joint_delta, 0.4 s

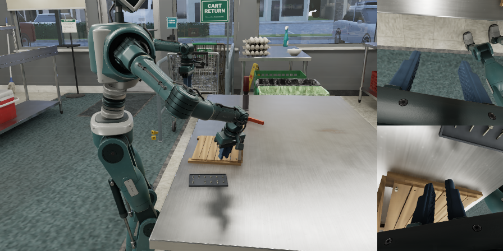R joints 45 57 -72 93 91 -65 100, 393 -246 69, -13 40 -91, -96 -27 1, 16. L joints 72 76 -80 119 83 -85 13, 373 336 230, 0 0 -100, -50 -86 1, 56. Torso joints 476. Base. Camera -9 -1483 631, 19 93 -32, 98 -21 -2

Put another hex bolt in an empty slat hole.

R397589550515660606436501 B500500500
